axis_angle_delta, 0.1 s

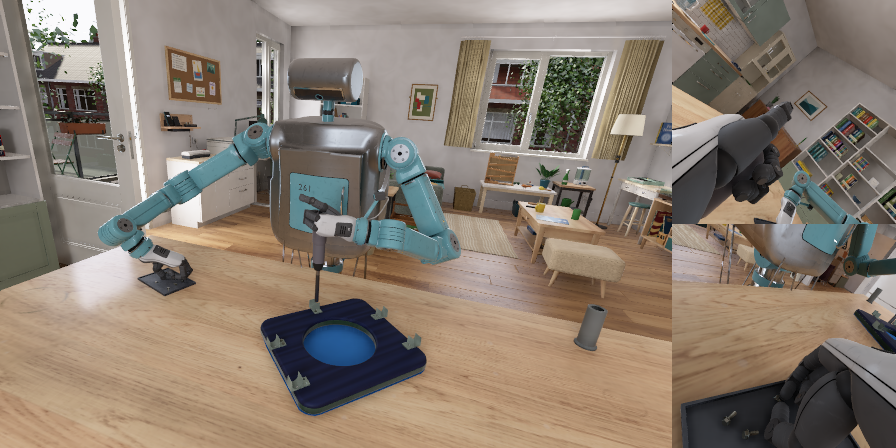R 392 -349 -1, -25 -7 -96, -40 92 4, 0, tips 18 36 106, 19 58 108, 6 43 74. L 398 55 278, -35 -93 9, -94 34 -4, 0, tips 66 -95 80, 22 -33 66, 4 -30 62. Base. Camera 1108 356 497, -91 -27 -30, -31 95 7

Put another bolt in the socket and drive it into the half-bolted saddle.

right position: 0.0 0.1 -0.2; rotation: 0.14 -0.50 0.85 0.1; thumb: 0.0 0.0 0.0; middle: 0.0 0.0 0.0
left position: 0.0 -0.1 0.3; rotation: 0.75 -0.66 -0.02 0.2; thumb: -0.2 -0.1 0.0; index: 0.0 -0.3 -0.5; middle: 0.0 -0.5 -0.4
base: 0.0 0.0 0.0
